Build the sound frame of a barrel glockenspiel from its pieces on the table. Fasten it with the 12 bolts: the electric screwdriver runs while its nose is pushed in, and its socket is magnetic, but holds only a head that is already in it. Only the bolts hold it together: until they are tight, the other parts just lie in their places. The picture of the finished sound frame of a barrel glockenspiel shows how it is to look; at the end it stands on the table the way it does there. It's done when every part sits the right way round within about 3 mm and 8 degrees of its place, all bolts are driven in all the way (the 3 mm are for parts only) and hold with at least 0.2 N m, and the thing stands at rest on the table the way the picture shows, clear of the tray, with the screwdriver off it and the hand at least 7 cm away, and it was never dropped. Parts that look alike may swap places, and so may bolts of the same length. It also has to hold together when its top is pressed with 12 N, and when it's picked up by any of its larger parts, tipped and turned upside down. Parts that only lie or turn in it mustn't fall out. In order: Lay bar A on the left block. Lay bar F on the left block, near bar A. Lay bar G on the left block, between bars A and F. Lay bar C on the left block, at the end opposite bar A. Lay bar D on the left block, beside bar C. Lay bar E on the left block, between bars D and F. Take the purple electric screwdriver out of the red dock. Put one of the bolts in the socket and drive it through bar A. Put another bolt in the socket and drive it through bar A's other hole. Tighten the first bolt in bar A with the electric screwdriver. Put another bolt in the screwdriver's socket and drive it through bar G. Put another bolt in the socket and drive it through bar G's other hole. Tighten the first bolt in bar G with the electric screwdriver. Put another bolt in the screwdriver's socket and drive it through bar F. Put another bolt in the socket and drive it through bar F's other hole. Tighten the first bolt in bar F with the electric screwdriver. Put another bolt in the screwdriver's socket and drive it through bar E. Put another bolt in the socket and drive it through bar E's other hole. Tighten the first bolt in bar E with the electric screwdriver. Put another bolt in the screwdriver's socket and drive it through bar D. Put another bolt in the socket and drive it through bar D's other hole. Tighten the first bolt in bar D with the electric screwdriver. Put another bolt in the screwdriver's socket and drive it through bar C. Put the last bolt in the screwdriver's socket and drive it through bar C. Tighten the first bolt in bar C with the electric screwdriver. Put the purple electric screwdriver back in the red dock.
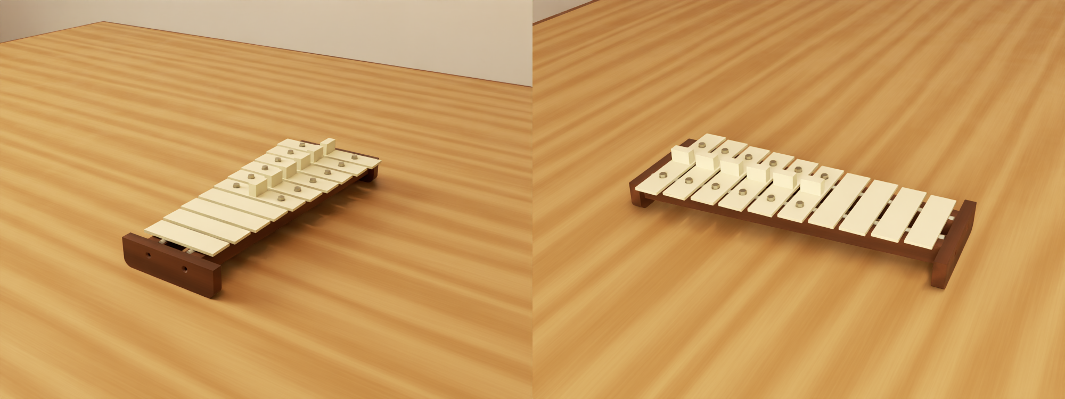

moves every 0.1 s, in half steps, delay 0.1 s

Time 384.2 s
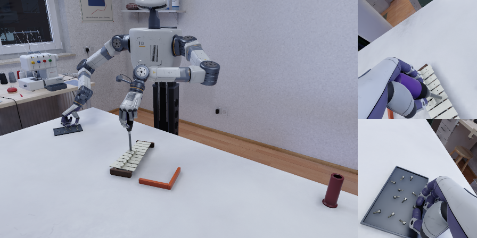C523 R346659597512595471407500462000t518537606i519556608m507543574r490541566l479539560e343591699 L446615513500600505537495593028t514477624i523434625m506434625r490457556l478458551e536568554

Rt500503500i501496500
hold
Rt500498500i500499500
Rt500500499i500498498m500500498r500500498l500500498
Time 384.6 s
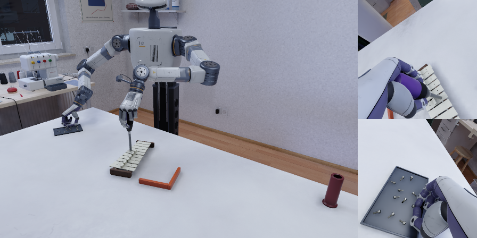C523 R346659597512595471407500462000t518539606i520553608m507543574r490541566l479539560e343591699 L446615513500600505537495593028t514477624i523434625m506434625r490457556l478458551e536568554

Rm500500497r500500497e532538516
R502502501t500502499i500497499m500500497l501500497
Rm500500497r500500497
Rm500500497l500501498
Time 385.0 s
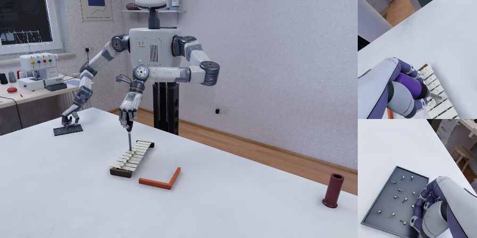C523 R346659597512595471407500462000t518539606i519552607m507543571r491541564l479539557e347596701 L446615513500600505537495593028t514477624i523434625m506434625r490457556l478458551e536568554

R501500498r499501498
R501498498r499501498l500501499
R500494500l500500499
R500492500r500500499
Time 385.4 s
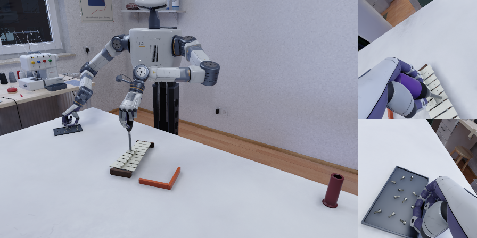C523 R346658597512595471407500462000t518538606i519551608m507543569r490541561l479540556e347596701 L446615513500600505537495593028t514477624i523434625m506434625r490457556l478458551e536568554

R499494502
hold
hold
hold
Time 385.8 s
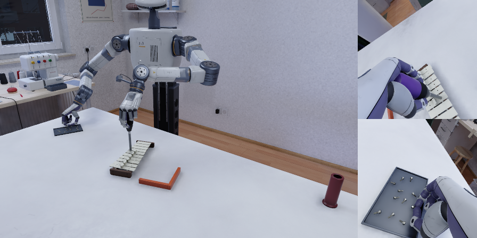C523 R346658597512595471407500462000t518538606i519551608m507543569r490541561l478540555e347596701 L446615513500600505537495593028t514477624i523434625m506434625r490457556l478458551e536568554

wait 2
Rt500503499
Rt500505498i501496497m500501498r500500499l500501499
Rt500506497i501495496m500500497r500501498l500501498
Rr500501497
Rt501506497m500500497l501501498
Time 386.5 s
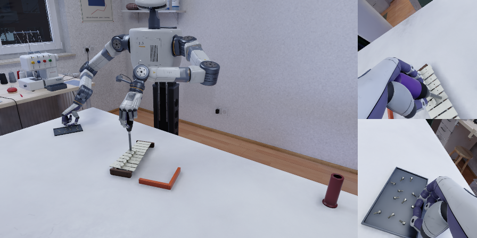C523 R346658597512595471407500462000t518539606i519551608m507544566r490542559l478541553e347596701 L446615513500600505537495593028t514477624i523434625m506434625r490457556l478458551e536568554

Rr500501498l500501498
Rm500501498r500501498
Rm500501498
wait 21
R500500500
R500502500
R500504500
